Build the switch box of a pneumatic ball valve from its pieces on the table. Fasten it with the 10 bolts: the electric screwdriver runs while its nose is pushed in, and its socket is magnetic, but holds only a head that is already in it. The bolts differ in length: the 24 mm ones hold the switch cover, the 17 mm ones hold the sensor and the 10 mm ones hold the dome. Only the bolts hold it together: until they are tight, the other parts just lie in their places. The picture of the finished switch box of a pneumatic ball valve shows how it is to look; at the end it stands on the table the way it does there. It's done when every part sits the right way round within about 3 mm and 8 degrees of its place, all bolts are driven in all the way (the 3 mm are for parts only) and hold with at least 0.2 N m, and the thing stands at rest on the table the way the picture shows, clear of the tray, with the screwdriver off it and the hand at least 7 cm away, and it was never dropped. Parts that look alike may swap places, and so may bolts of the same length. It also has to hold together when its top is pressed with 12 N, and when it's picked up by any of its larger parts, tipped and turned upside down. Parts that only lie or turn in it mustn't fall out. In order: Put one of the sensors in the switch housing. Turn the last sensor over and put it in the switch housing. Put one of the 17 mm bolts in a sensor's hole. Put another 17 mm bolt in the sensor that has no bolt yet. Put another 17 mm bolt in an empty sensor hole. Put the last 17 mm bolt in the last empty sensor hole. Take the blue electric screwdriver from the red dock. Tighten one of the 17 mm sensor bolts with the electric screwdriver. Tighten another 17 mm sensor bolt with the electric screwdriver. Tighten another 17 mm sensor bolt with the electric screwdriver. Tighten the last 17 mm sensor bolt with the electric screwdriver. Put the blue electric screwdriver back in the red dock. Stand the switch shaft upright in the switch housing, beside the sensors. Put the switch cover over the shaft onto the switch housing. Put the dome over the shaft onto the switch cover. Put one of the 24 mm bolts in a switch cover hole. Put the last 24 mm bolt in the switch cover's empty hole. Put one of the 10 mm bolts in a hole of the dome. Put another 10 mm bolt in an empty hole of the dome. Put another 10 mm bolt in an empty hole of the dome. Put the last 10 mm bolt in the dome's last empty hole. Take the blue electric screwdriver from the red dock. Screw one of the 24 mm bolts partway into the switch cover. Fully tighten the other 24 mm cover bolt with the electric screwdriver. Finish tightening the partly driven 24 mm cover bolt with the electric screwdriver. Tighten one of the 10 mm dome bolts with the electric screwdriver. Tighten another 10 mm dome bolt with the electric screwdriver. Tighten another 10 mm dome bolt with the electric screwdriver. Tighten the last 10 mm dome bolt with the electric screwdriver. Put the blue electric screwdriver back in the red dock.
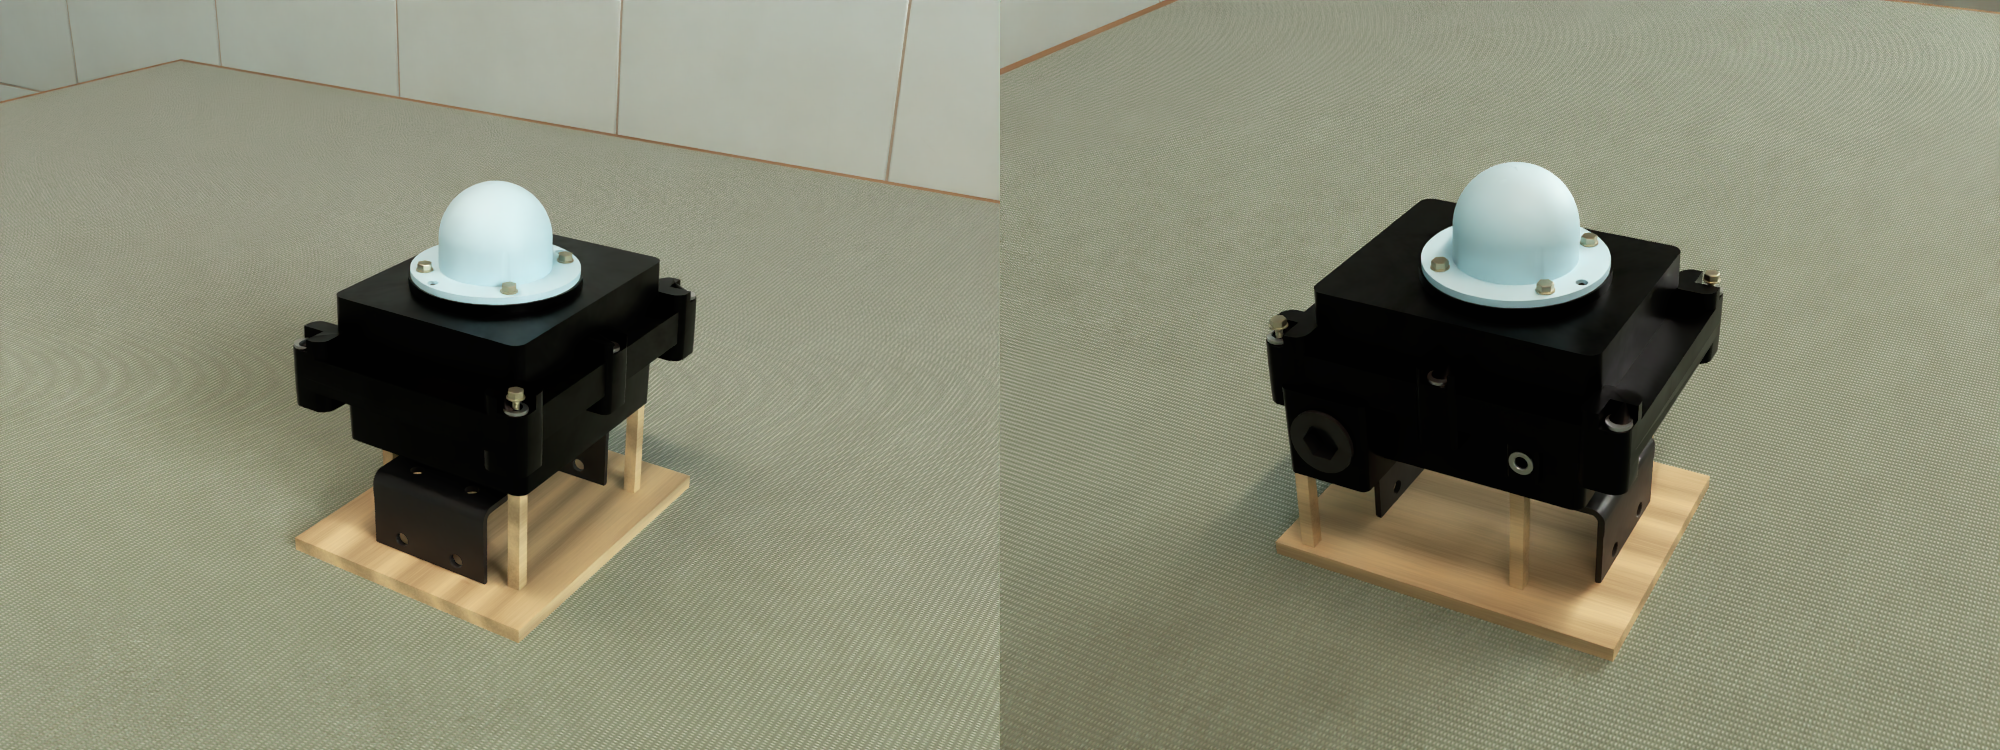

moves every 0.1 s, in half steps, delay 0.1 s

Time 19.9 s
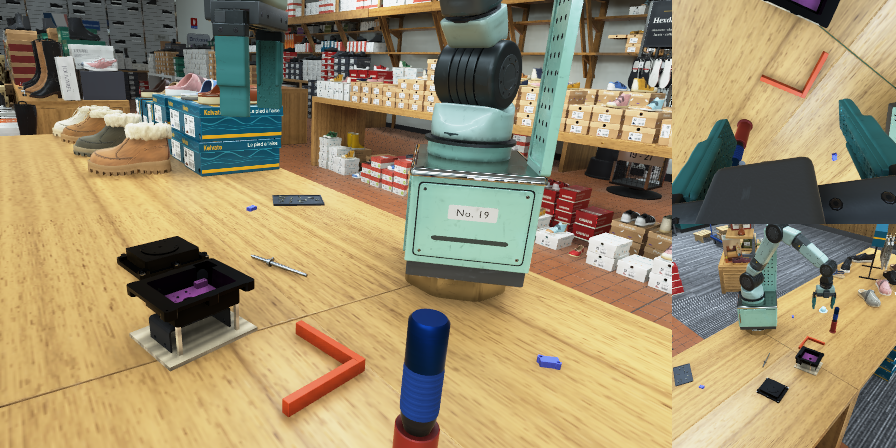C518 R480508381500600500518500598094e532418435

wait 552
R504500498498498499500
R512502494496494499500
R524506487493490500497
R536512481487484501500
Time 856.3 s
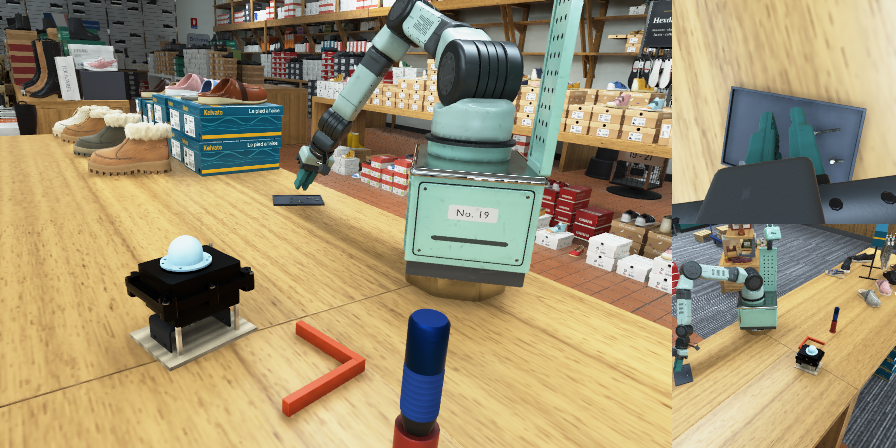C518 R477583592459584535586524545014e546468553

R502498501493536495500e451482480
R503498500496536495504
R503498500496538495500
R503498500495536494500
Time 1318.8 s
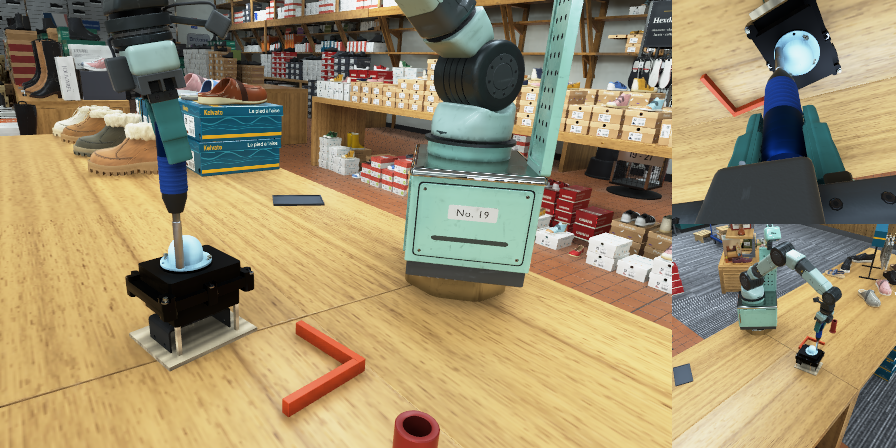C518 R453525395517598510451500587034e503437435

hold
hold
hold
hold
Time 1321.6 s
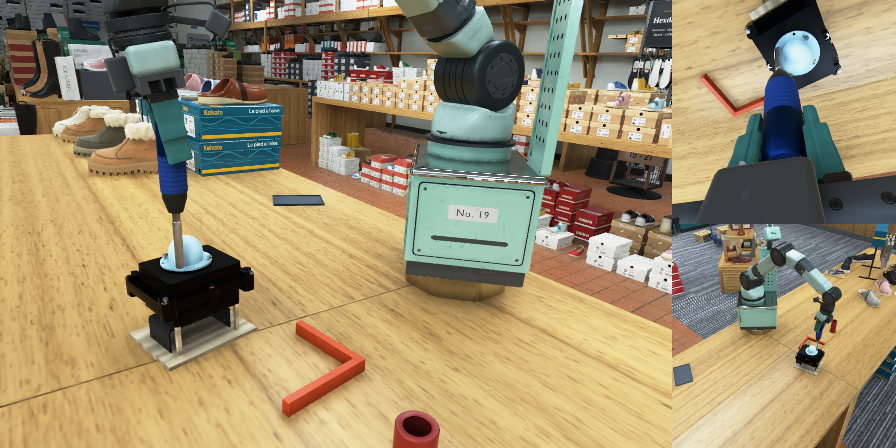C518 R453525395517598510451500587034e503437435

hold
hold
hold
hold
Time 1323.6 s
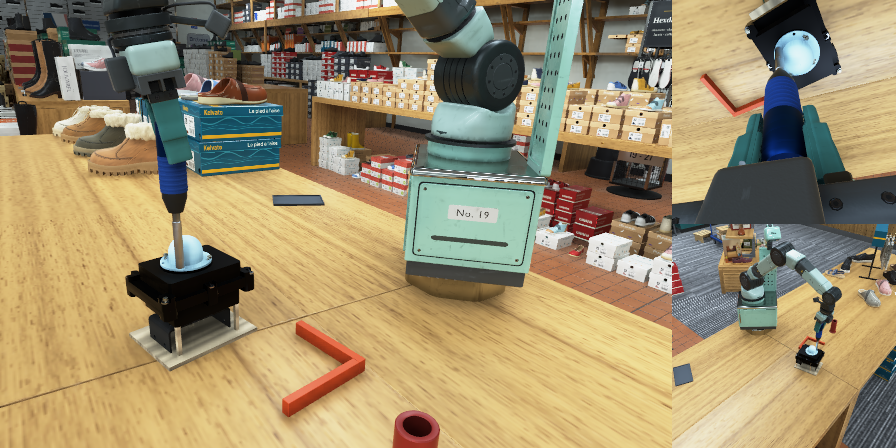C518 R453525395517598510451500587034e503437435

R501498498
R500496500
R500494500
R500490500
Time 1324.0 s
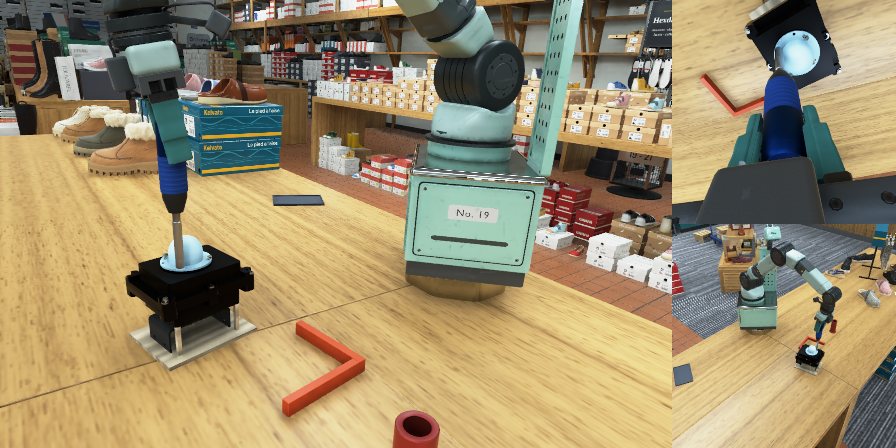C518 R453525395517598510451500587034e504437435

R501484498
R497484498
R491486496
R484490498
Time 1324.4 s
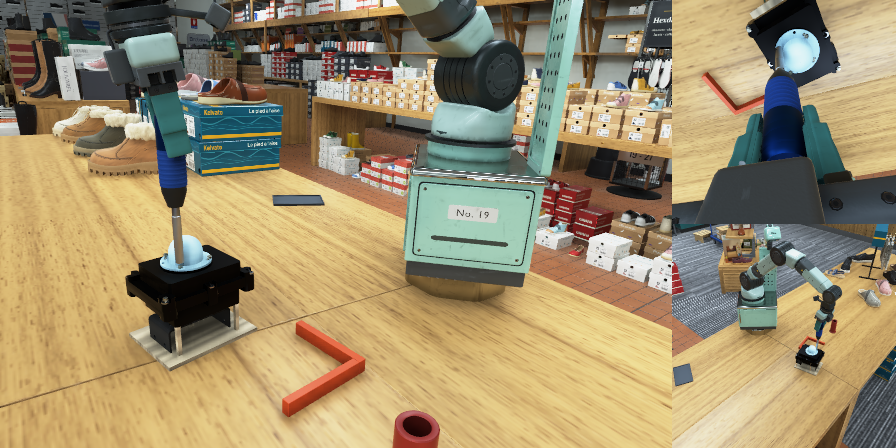C518 R453523395517598510451500587034e504436435

R477492501498500499500
R473494510496500499500
R473496518494500501500
R477498525490500500500
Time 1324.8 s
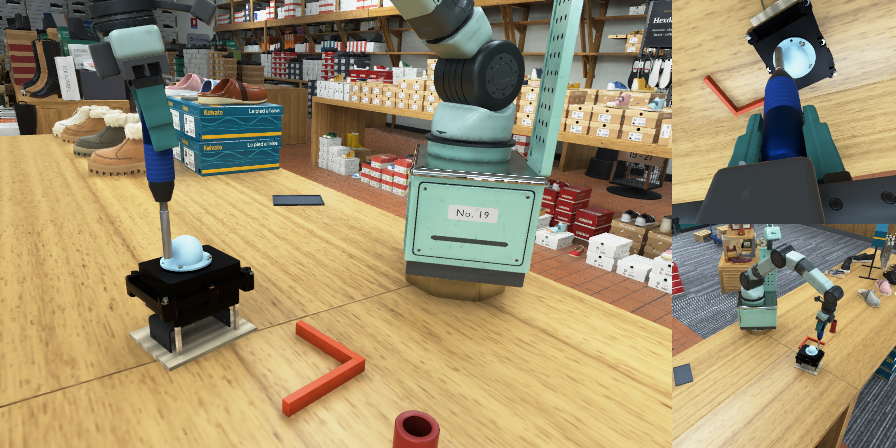C518 R449521395518598509451501587034e501438435

R482500532488502499500
R488500538486502500500
R492500539483500500500
R493500537483500500500
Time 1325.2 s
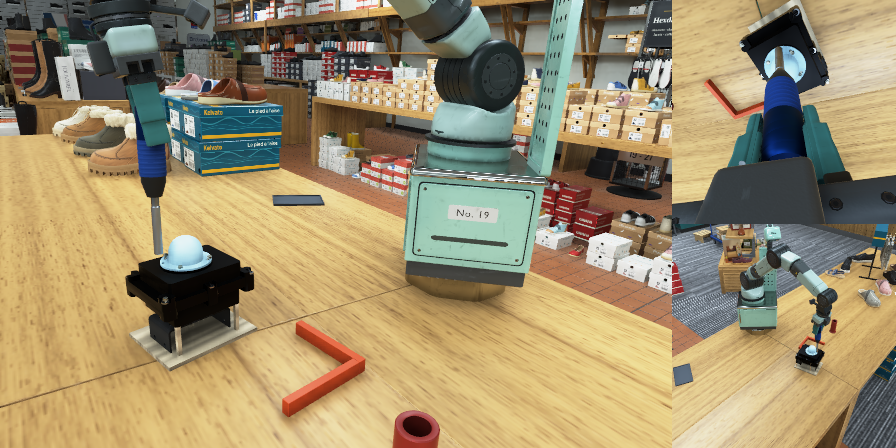C518 R444521402518598500452509587034e500437442

R495502535486500500500
R497504532488500499500
R499504526488500499500
R500502517
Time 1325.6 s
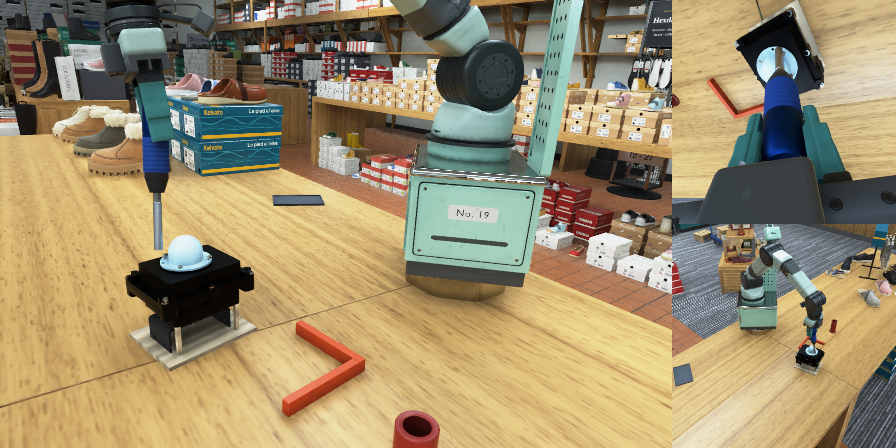C518 R443522409518598489452519586034e500434450

R500502510496500499500
hold
R499500502
hold
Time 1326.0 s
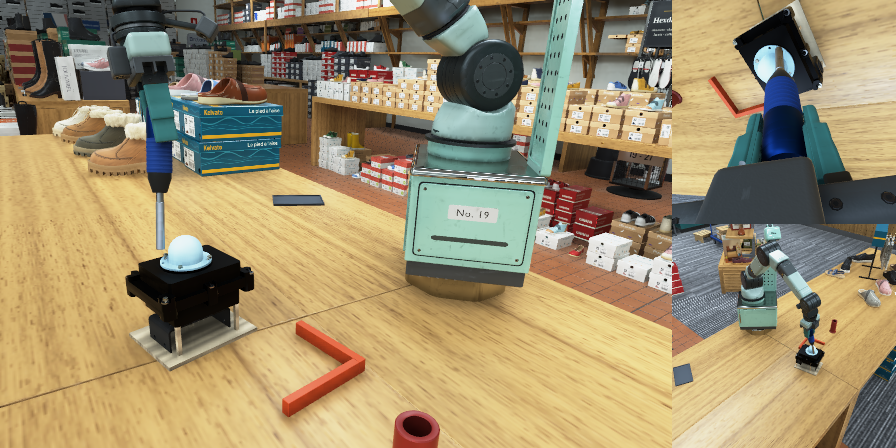C518 R443523412519597485452522585034e500433453

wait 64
R502498501
R503500502
R503502502
R506504502
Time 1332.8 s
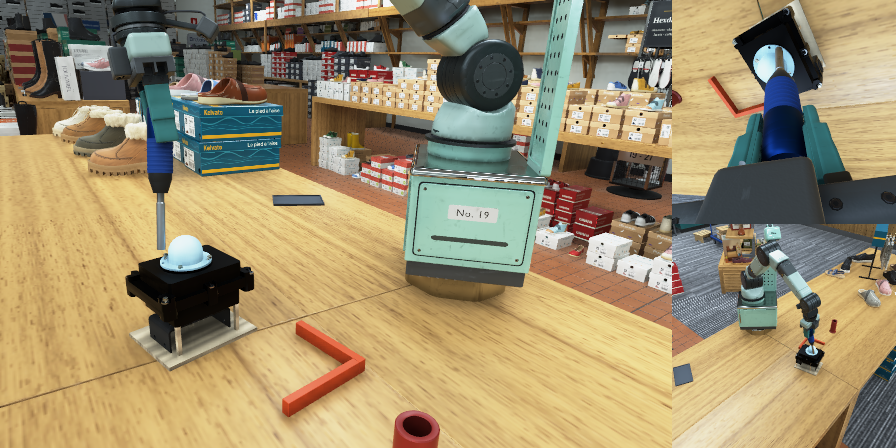C518 R444523412519597485452522585034e500433453

R506504502
R503502502
R502500501
hold
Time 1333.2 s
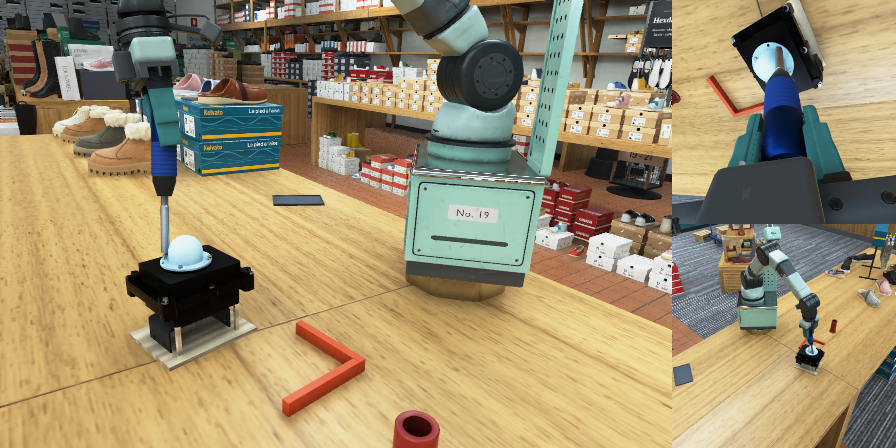C518 R445524413519597485452522585034e500433454

R500500500
R500502500
hold
R500500500
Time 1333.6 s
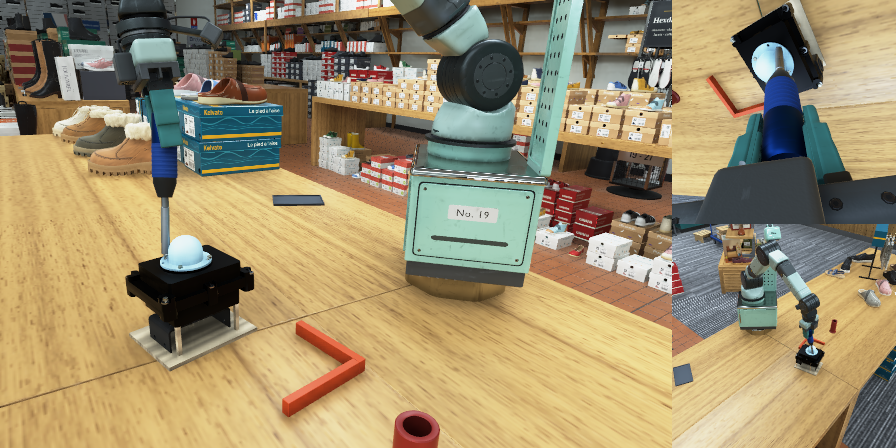C518 R445525413519597485452523585034e500433454

R500500500
hold
R500502500
R500500500
